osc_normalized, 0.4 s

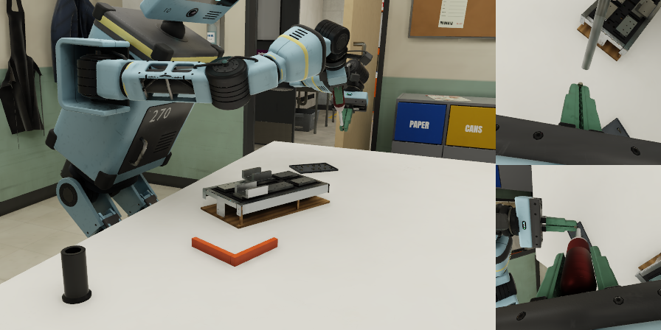R 579 156 291, 0 66 -75, 33 -71 -62, 34. L 579 279 178, 0 -63 -78, -100 1 0, 2. Base. Camera 851 -1163 422, -37 89 -25, 92 39 2

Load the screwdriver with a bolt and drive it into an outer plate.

[0.004, 0.045, -0.027, 0.005, -0.001, 0.000, 0.99, 0.003, 0.001, 0.006, 0.000, 0.000, 0.000, 1.00, 0.000, 0.000, 0.000]
